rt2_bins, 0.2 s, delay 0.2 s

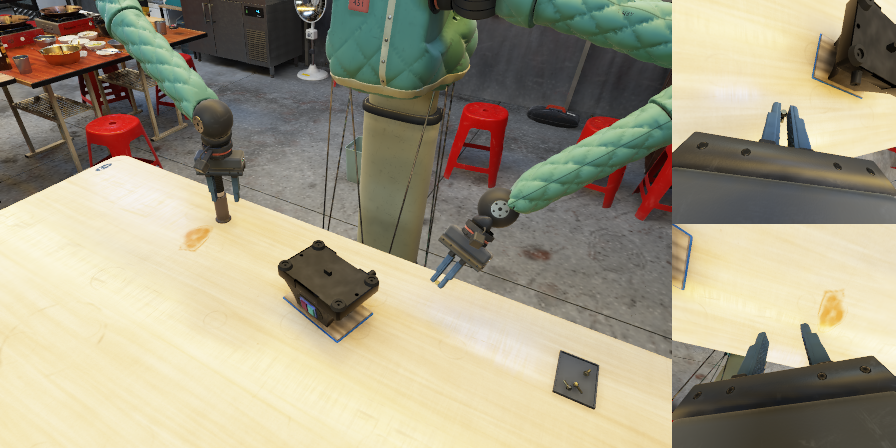R 614 -163 182, 0 0 -100, 50 -87 0, 46. L 533 390 98, 51 -34 -79, -23 -94 26, 11. Camera 1282 542 797, -70 -40 -60, -50 86 2

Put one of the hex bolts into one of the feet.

0 128 128 128 128 128 128 148 128 123 129 128 126 127 255
